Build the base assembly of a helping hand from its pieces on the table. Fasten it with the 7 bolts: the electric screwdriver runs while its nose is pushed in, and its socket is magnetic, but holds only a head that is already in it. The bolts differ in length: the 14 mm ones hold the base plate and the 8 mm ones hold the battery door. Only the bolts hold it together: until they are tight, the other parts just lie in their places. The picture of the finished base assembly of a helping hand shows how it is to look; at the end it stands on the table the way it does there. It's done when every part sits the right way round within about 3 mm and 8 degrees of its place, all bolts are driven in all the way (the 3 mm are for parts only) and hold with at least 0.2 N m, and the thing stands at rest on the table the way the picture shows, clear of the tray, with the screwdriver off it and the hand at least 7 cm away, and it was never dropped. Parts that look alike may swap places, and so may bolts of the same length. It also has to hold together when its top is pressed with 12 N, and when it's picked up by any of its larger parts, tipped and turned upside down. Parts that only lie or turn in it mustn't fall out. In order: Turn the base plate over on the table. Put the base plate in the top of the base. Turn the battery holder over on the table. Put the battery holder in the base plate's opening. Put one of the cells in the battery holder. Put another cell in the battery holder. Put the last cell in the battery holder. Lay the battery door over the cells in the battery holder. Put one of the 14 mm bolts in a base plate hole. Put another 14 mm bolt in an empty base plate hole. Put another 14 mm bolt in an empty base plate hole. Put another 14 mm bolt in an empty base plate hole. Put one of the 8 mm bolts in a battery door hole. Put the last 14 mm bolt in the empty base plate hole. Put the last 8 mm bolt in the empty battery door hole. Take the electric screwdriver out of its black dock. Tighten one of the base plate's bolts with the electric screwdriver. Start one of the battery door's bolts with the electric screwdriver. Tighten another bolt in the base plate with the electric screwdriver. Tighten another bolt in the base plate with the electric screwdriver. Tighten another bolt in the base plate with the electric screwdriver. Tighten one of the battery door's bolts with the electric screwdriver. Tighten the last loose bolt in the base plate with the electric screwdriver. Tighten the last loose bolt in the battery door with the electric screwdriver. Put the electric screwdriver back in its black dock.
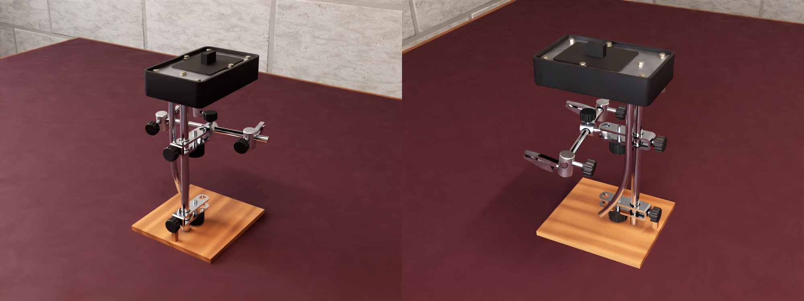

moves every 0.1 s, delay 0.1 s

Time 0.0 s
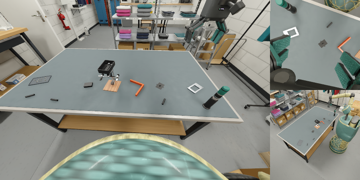C548 R577541363500600500400500506112e630471255 E503548

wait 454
R501499501500499500500
R507497506498495500500e512511510
R516495513497491500500e523524522
R527494524494485500500e528533533
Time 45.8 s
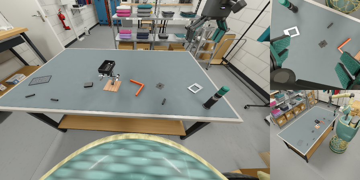C548 R581539366500600498400500498112e635476260 E503548

R534493529493480499500e518527537
R535492531492477498500
R533492529492476497500
R530498526492476496500e494510531
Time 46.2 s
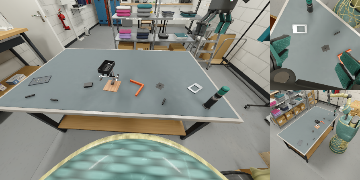C548 R594537377503599488405500470112e639484271 E503548

R528506523492476495500
R525517517492475494500
R520527509493475494500
R514536501494475493500e507513509
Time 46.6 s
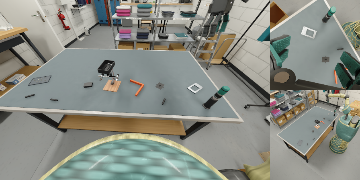C548 R606541385516597480422500437112e637488283 E503548

R511543496495475493500
R508546495495475492500
R506546493496475492500e510511503
R505546494497476492500
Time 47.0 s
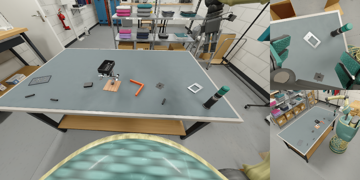C548 R611560384534592481451500413112e641493286 E503548

R508547494497476492500e511513502
R509547494498476491500
R508546493499475491500e513514497
R507547492500475491500
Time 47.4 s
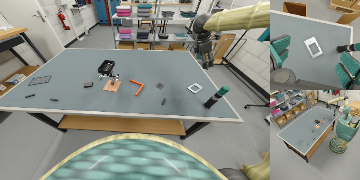C548 R614582382551586494487500401112e645499287 E503548

R508550491500476491500e515516497
R508549491501476492497
R508546491502476492500e517518493
R506543491503476492500
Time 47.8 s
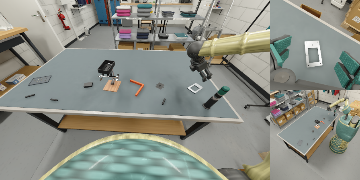C548 R618603378560578515524500403109e651506285 E503548

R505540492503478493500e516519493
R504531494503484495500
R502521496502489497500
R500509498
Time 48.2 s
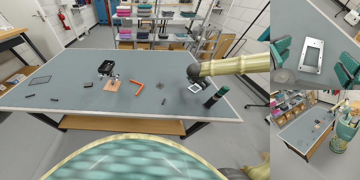C548 R620619375560571536551500414109e658513283 E503548

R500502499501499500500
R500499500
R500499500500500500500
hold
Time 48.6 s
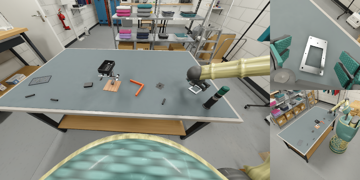C548 R620620375559571538553501415109e659514283 E503548

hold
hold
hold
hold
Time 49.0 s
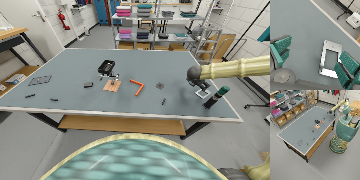C548 R620620375560571538554500416109e659514283 E503548

hold
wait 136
R499497500
R499491500e501494500
R500484500e502486500
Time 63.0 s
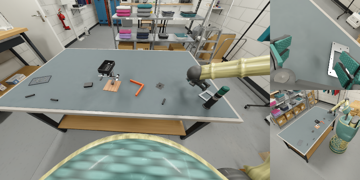C548 R620620375560571538553500415109e659514282 E503548

R500479500e501479501
R499475500e500474501
R499470500e500470501
R500467499e501467501
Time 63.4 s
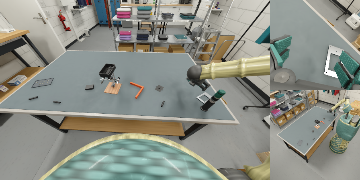C548 R620619375560571538553500415109e659512282 E503548

R500467499e502466503
R499468500e503466505
R499469500e505467507
R500472500e506469508
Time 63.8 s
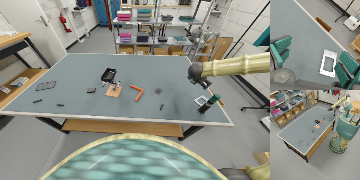C548 R620615375560571538553500415109e657509280 E503548

R500478499e507474509
R500484500e508479510
R500491500e508486509
Re507493508
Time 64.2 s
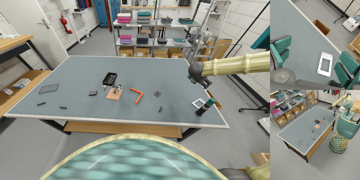C548 R620615375560571538553500415109e658511281 E503548

hold
hold
hold
hold
